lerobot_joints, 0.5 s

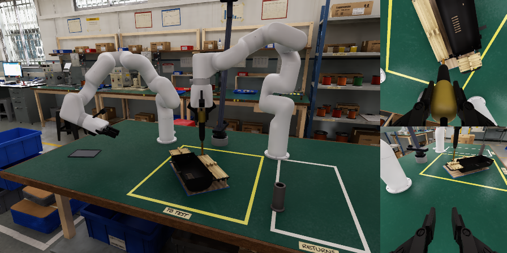R joints -31 31 -16 105 29 108 -166, 367 -482 135, -28 86 -42, 95 31 0, 30. L joints 30 -12 24 126 5 66 -108, 294 -10 245, 0 1 -100, 35 -94 -1, 34. Camera 1280 342 530, -88 -37 -30, -38 92 -2
{"right_j1.pos": -31.4, "right_j2.pos": 31.0, "right_j3.pos": -15.9, "right_j4.pos": 105.5, "right_j5.pos": 29.5, "right_j6.pos": 108.0, "right_j7.pos": -166.1, "right_grip.pos": 34, "left_j1.pos": 30.4, "left_j2.pos": -12.3, "left_j3.pos": 23.6, "left_j4.pos": 125.9, "left_j5.pos": 4.8, "left_j6.pos": 65.8, "left_j7.pos": -108.3, "left_grip.pos": 39}

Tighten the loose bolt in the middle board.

{"right_j1.pos": -31.4, "right_j2.pos": 30.9, "right_j3.pos": -15.9, "right_j4.pos": 105.5, "right_j5.pos": 29.4, "right_j6.pos": 108.0, "right_j7.pos": -166.0, "right_grip.pos": 34, "left_j1.pos": 30.4, "left_j2.pos": -12.1, "left_j3.pos": 23.7, "left_j4.pos": 126.6, "left_j5.pos": 4.7, "left_j6.pos": 64.8, "left_j7.pos": -108.2, "left_grip.pos": 0}
